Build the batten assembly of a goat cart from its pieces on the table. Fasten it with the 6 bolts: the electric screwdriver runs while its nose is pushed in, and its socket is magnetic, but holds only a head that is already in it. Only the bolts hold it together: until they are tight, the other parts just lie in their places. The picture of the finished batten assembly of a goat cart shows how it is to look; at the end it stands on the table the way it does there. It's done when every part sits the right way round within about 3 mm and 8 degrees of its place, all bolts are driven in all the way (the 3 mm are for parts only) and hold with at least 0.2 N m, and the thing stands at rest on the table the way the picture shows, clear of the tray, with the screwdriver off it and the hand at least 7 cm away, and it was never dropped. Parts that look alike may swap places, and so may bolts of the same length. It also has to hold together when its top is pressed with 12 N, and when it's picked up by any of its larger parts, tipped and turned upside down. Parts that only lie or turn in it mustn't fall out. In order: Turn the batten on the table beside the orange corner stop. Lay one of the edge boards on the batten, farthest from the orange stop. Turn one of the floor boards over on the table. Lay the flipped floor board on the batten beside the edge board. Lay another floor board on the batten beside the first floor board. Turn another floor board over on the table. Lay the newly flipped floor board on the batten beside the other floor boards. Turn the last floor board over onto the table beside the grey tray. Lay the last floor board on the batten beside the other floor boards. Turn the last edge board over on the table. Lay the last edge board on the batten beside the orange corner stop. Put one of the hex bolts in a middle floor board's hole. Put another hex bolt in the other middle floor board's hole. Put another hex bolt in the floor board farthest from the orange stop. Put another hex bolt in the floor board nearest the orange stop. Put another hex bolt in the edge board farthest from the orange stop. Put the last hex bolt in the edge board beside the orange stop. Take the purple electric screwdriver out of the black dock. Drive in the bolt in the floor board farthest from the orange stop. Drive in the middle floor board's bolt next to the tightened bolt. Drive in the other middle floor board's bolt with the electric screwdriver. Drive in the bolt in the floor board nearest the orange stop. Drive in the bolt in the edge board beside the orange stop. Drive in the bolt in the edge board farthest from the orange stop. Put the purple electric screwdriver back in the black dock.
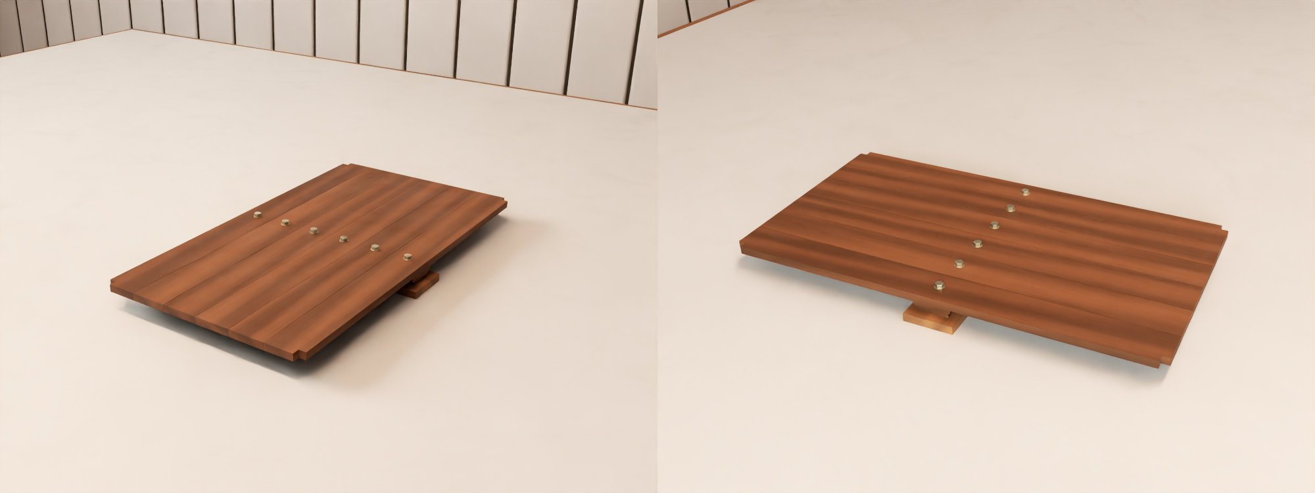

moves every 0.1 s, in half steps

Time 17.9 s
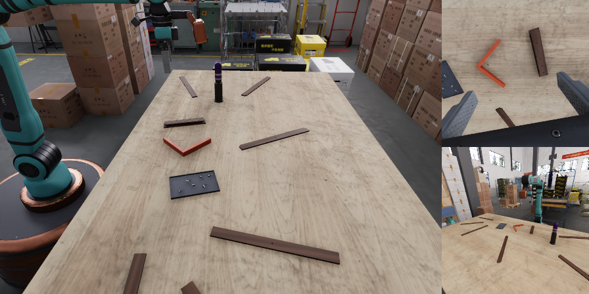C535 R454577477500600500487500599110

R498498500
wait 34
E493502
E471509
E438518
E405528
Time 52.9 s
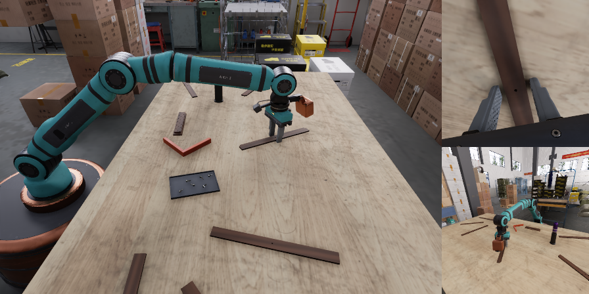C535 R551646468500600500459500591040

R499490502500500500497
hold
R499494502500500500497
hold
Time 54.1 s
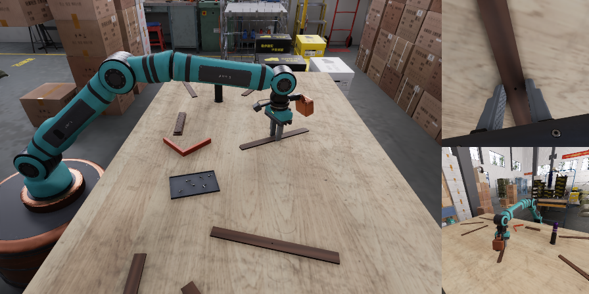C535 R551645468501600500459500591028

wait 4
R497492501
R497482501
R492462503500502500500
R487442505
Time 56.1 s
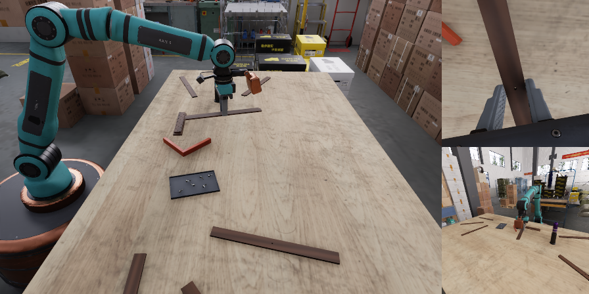C535 R499627488501600500482500598028

R378494551500516502500
R378496548500516502500
R380498547502516500500
R382498544502514500500
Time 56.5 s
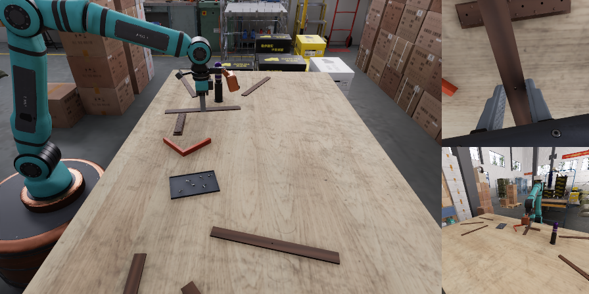C535 R477627496501600500491500600028

R383504545502512500500
R385512541500512500500
R398526538500510500500
R421542531500508500500
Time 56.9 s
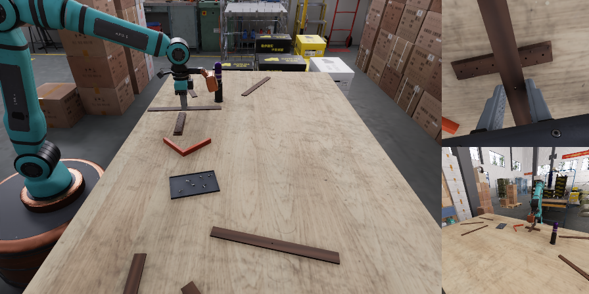C535 R458630504501600500498500600028

R450548521
R476544510500502502500
R492526502
R498512500
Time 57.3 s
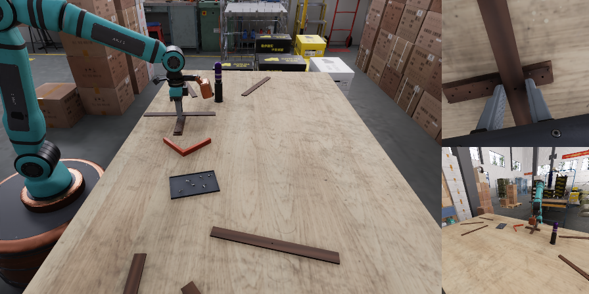C535 R454638506500600500500500600028

hold
hold
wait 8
R500500510
R500504524
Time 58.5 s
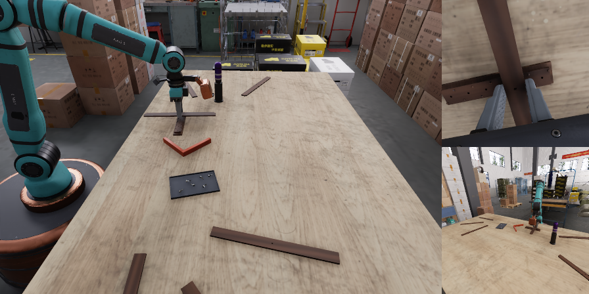C535 R454638507500600500500500600028

R500506536
R498506542
R498504536
R498504528
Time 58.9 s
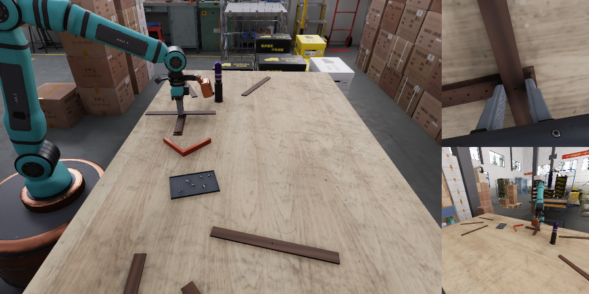C535 R454640513500600500500500600028

R498504516
R498502510
R498502506
R498500506
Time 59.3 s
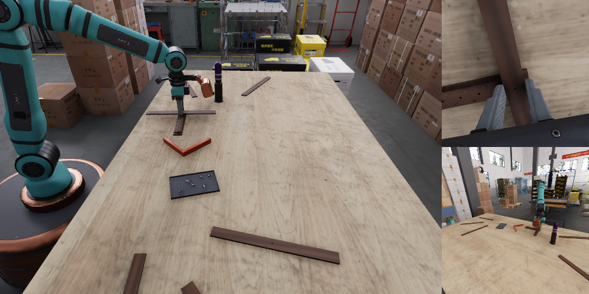C535 R454641515500600500500500600028

hold
R498498504
hold
hold
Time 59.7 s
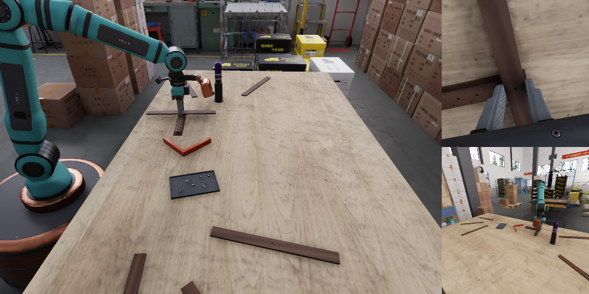C535 R454641516500600500500500600028

hold
hold
hold
hold
hold
hold
hold
hold
hold
R500496500
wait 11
R498496498500500500507
hold
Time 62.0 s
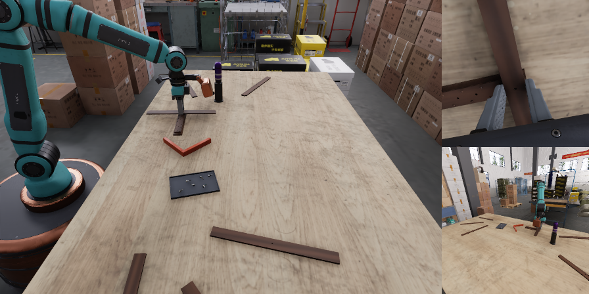C535 R454641516500600500500500600032

hold
R500498500
hold
hold
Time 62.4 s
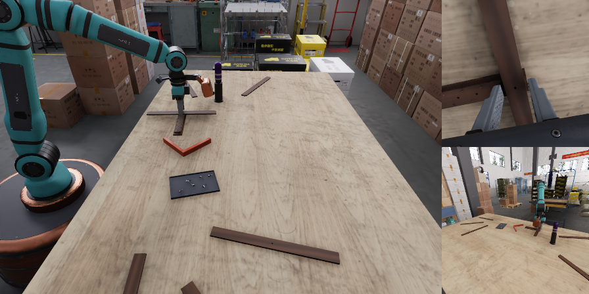C535 R454641516500600500500500600035

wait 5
R498496500
R498492500
R498490500500500500497
hold
R498496500500500500497
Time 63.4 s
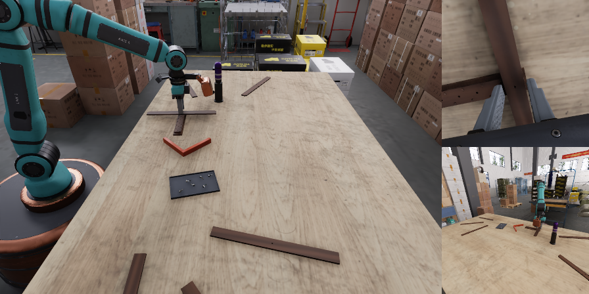C535 R454640516500600500500500600032

hold
R498498500500500498497
hold
R498498498502500500497
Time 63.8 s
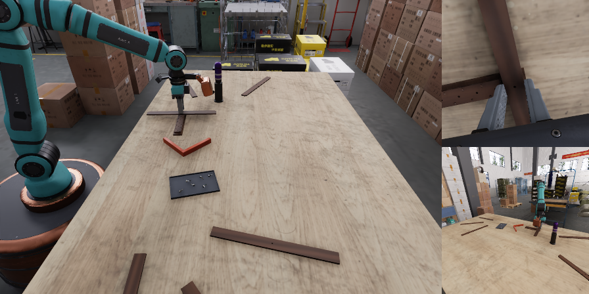C535 R454640516501600500500500600026

hold
R500498498500500500497
hold
R498498500
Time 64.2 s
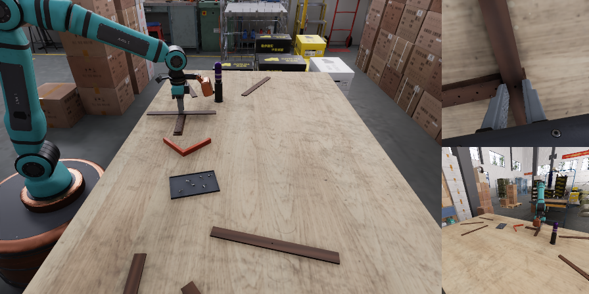C535 R454640516501600500500500600020

R498502500
R498506500
R498508500
R498506500500500500503
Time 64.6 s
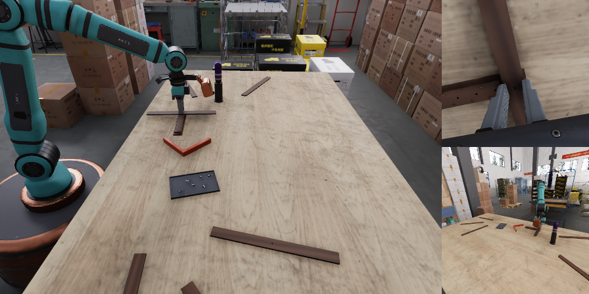C535 R454641516501600500500500600020

hold
hold
hold
R498502500500500500503
R498502500500500500497
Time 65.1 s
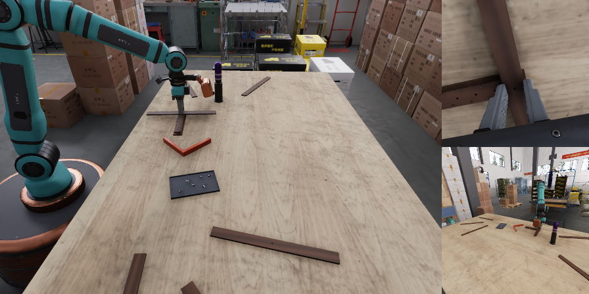C535 R454641516501600500500500600023

hold
R498502500500500500497
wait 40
R498500500
R498490498
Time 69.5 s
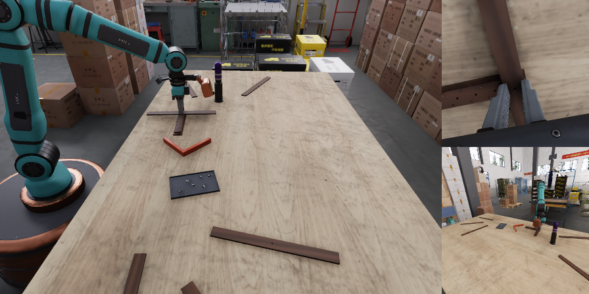C535 R454641516501600500500500600018

R498478500
R494452506502492500500
R486436520502480500528
R465434546500460500500
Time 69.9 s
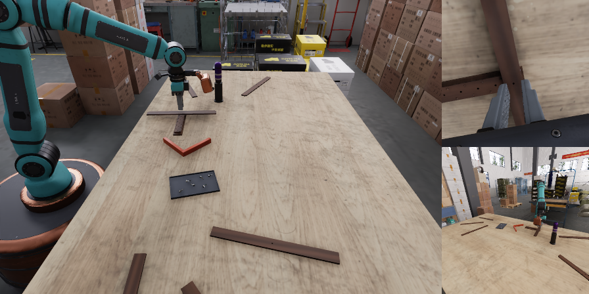C535 R453635517501600501495499600024

R445450569500442500500
R430476587500428500500
R428496589500420500500
R438512591500416500500
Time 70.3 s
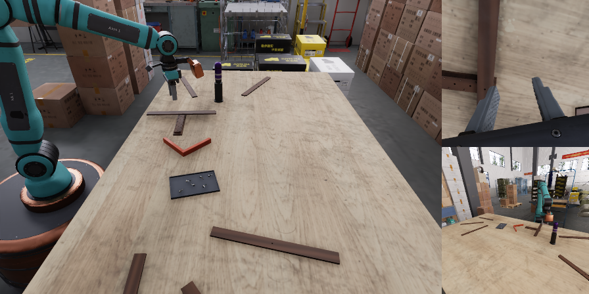C535 R443629531501600500457500590046

R453512590502416501500
R475506591502416501500
R496500588502416501500
R526494585501416501500
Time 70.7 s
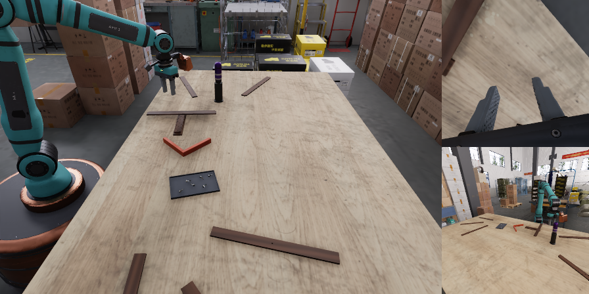C535 R437631547501600500418501557046

R550490578501416502500
R573488570501418502500
R587488562503418501500
R600500559502422500500
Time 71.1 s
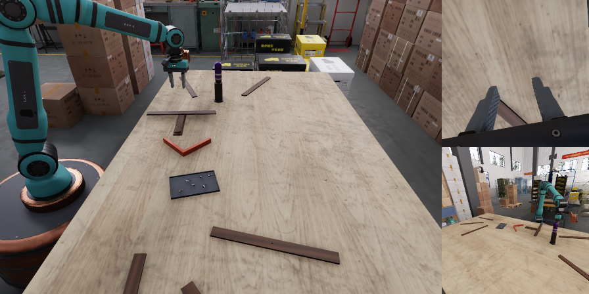C535 R448629560500600500400500510046

R600518554502428500500
R577546542500442500500
R547560527500460500500
R518554510500478498500
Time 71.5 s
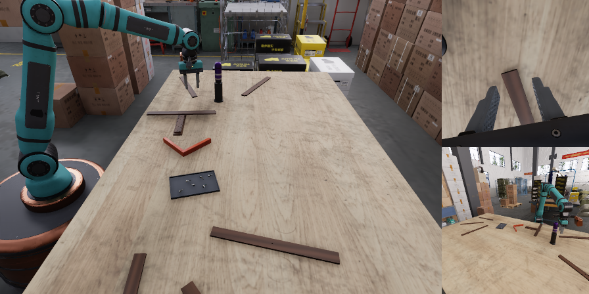C535 R462634568500600500403500474046

R505536504
R498516499
hold
hold
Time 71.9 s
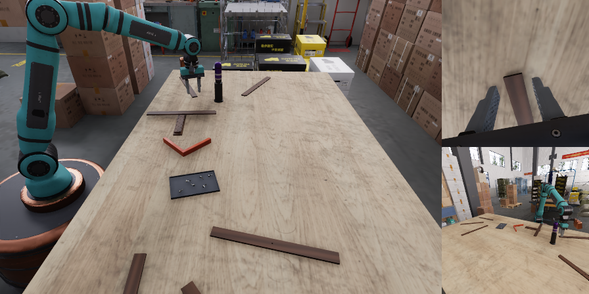C535 R464641569500600500405501468046

R499498497
hold
hold
hold
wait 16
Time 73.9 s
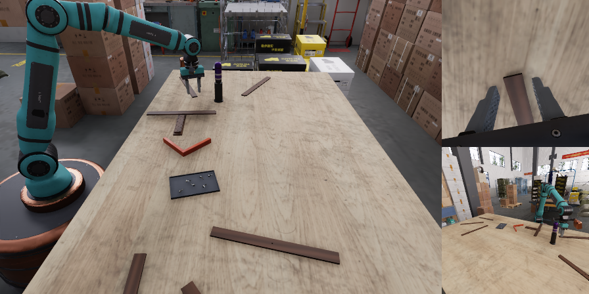C535 R464641569501600500405501468046

R499496497500500500497
R499500497
R497504497
R499508497
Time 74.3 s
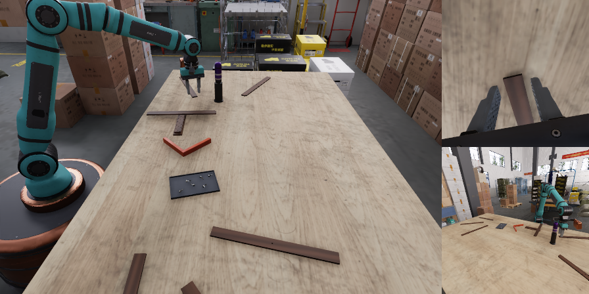C535 R464641568500600500405501468043

R498508499
R499508502
R501510503500500500503
R501510503
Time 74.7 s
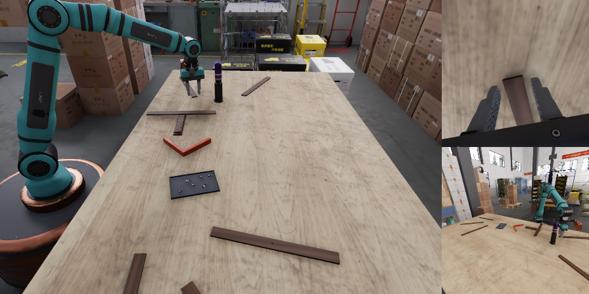C535 R464644569500600500405500468043

R502512501
R498510499
R496510499502498501503
R496510499502498501497
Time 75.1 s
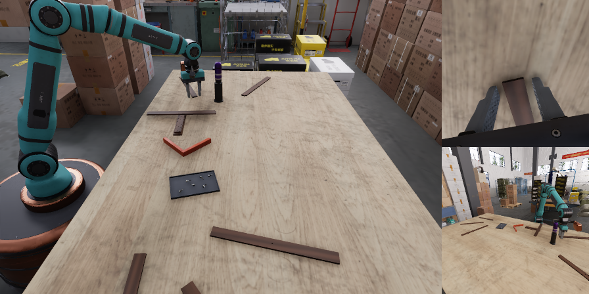C535 R464646569500600501405500468043

R496510499
R499498497
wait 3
R498496499500500500503
R498496499500500500503
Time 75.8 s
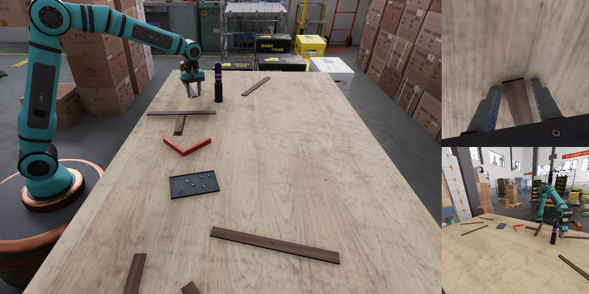C535 R464646569500600501405500468046

R498498499500500500496
hold
R499496497501500498497
hold
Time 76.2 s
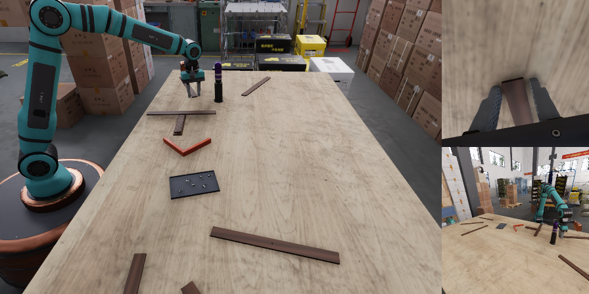C535 R464646569500600501405500468040

R499496497500500500497
R498496499
R498496499500500500497
hold
